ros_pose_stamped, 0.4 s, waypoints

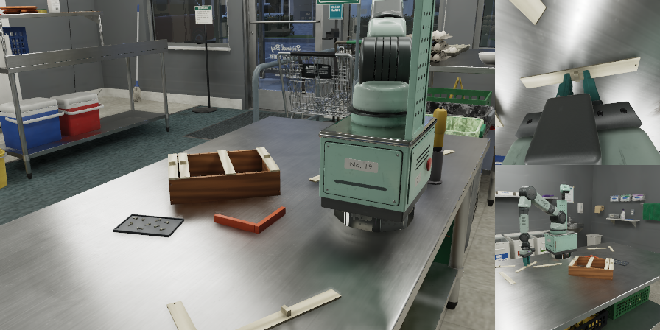R 98 -378 26, 0 0 -100, -52 85 0, 24. Camera -332 1118 513, 51 -80 -31, -85 -53 -3
pose: {position: {x: 0.0979, y: -0.3780, z: 0.0257}, orientation: {x: -0.272, y: 0.962, z: 0.001, w: 0.001}}
gripper: {position: 0.0238}

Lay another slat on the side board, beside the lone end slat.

pose: {position: {x: 0.0978, y: -0.3780, z: 0.0182}, orientation: {x: -0.272, y: 0.962, z: 0.000, w: 0.001}}
gripper: {position: 0.0000}
